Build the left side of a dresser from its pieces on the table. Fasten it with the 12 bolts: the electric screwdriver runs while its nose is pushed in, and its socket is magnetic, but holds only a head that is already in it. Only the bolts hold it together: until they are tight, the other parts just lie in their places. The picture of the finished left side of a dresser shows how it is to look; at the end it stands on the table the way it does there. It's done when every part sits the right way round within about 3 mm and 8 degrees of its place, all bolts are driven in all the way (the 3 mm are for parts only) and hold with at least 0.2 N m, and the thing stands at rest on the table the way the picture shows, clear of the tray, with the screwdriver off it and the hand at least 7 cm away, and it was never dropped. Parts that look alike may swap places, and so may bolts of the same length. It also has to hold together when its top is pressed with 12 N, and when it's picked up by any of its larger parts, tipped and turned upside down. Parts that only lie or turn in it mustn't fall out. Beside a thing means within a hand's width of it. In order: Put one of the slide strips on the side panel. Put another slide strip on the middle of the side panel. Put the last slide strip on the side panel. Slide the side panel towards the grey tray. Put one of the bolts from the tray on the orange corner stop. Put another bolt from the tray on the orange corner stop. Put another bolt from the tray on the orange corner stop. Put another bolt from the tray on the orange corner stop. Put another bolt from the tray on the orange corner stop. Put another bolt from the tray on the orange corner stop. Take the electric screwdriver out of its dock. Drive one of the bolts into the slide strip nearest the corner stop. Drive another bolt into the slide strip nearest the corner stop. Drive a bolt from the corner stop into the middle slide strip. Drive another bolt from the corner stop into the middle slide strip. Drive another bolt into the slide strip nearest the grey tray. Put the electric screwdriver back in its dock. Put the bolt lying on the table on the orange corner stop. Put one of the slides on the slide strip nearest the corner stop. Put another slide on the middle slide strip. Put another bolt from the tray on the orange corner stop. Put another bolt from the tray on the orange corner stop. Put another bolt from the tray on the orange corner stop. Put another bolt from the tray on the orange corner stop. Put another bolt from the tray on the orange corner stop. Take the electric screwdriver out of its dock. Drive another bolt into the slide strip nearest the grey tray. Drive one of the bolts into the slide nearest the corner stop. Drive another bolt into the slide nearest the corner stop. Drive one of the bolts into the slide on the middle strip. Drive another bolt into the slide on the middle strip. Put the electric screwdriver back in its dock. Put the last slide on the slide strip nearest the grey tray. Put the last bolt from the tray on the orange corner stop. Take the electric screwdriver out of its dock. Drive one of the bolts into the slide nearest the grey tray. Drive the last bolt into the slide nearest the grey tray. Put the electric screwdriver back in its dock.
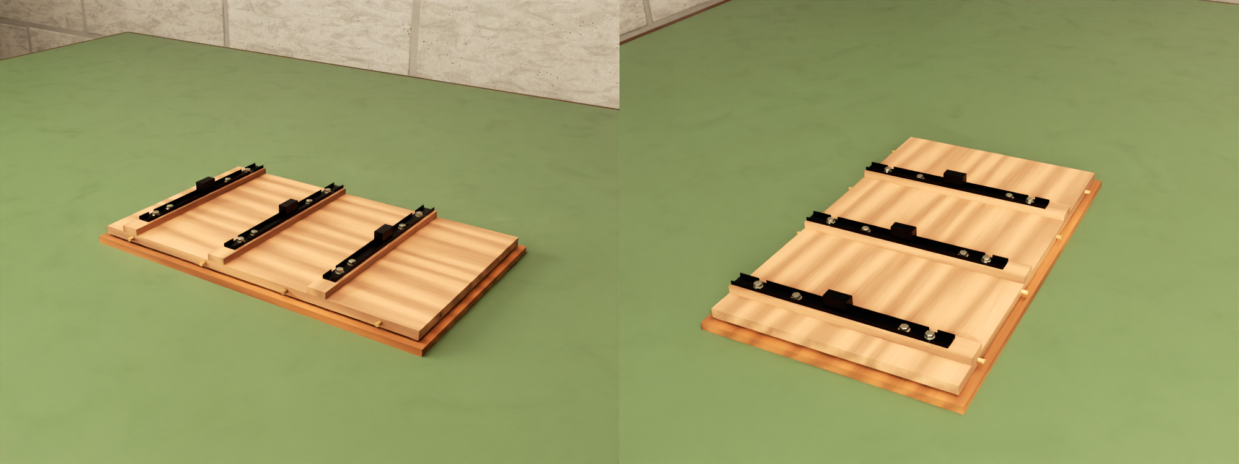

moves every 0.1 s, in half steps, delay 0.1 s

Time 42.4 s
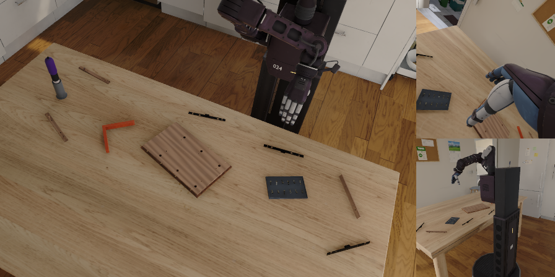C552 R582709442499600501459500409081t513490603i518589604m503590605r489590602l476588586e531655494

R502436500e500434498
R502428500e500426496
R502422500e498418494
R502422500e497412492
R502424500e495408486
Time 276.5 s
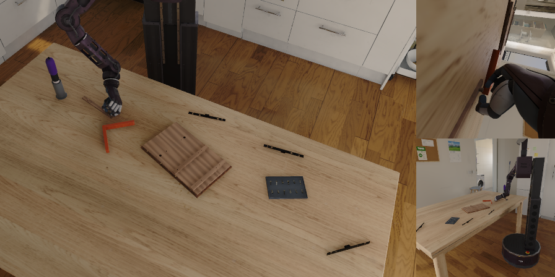C552 R411802511450557434580500440009t515524590i515555592m506537562r492534555l482533550e379718560

hold
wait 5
R500502500
hold
hold
hold
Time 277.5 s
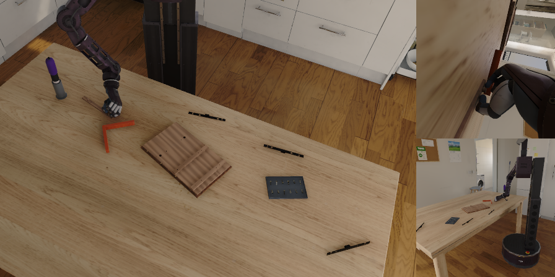C552 R411803511450557435580501440009t515524590i515555592m506537562r492534555l482533550e379718560

hold
hold
hold
hold
hold
hold
R502498500
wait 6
Rt500505500i500495500
hold
Ri500495500
Ri501495500
Ri501495500
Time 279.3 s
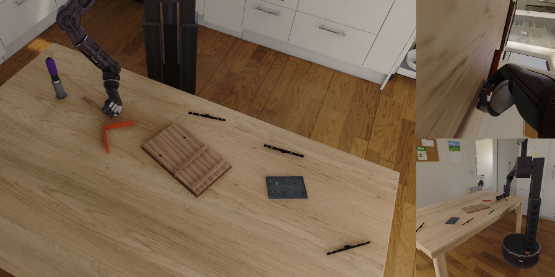C552 R411803511450557435580501440003t515528590i515550592m506537562r492534555l482533550e379718560

Rt500496500i501495500
Rt500499499i500499499
Rt500503499i500496498m500500499r500500499
Rt500506498i500496497m500500497r500500497l500500498
Ri501496498
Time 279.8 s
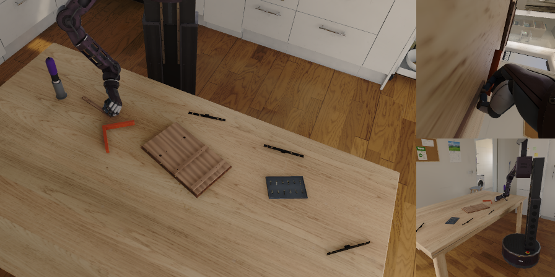C552 R411803511450557435580501440000t515528590i516546591m506537562r492534555l482533550e379718560

Rt501505498i501496498m500500497
Rm500500497r500500498l501500498
Rr500500498
Rm500500497r500500498l500500498
Rr500500498l500500498
Rm500500497r500500498
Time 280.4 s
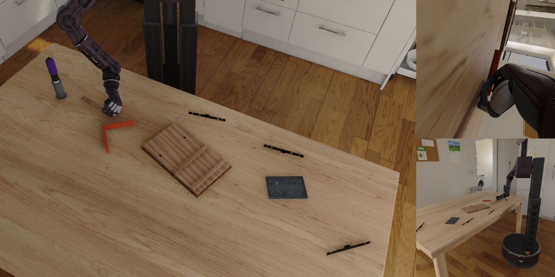C552 R411803511450557435580501440000t515529590i516545591m506537556r492534551l483533546e379718560

Rr500500498l500501498
Rm500500498r500501498
Rm500501498
Rl500501499
Rr500501499
hold
Rl500501499
Rr500501499
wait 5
Rt501505498
hold
